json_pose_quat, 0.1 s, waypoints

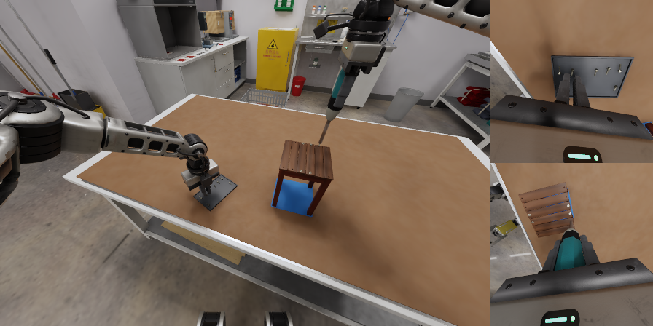R 535 -239 356, 1 0 -100, 96 -27 1, 34. L 483 143 31, 0 0 -100, 62 -79 0, 8. Base. Head 0 44. Camera 122 0 527, 72 0 -70, 0 -100 0
{"right": {"position": [0.535, -0.239, 0.356], "rotation": [0.002, 0.798, 0.602, 0.003], "gripper": 0.034}, "left": {"position": [0.483, 0.143, 0.031], "rotation": [0.001, 0.945, 0.327, -0.003], "gripper": 0.008}, "base": [0.000, 0.000, 0.000], "head": [-0.001, 0.770]}

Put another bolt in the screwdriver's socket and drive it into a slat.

{"right": {"position": [0.535, -0.239, 0.353], "rotation": [0.007, 0.798, 0.602, 0.000], "gripper": 0.001}, "left": {"position": [0.483, 0.143, 0.032]}, "head": [-0.005, 0.760]}
